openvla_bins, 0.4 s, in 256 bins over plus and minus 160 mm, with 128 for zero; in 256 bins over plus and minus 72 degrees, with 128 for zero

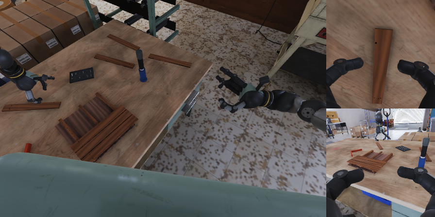R 204 -58 533, -99 -14 8, 16 -85 51, 48, tips 0 -33 129, 23 102 129, 0 32 130, -23 101 131. L -614 -70 743, 0 50 87, 7 86 -50, 49, tips 0 34 129, 23 -102 129, 0 -33 131, -23 -102 130. Base. Camera 697, 0 -52 -86

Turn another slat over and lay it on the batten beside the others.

128 128 128 128 128 128 97 128 128 128 128 128 128 128 128 128 128 128 128 125 144 150 128 128 128 99 128 128 128 128 128 128 128 128 128 128 128 128 128 128 128
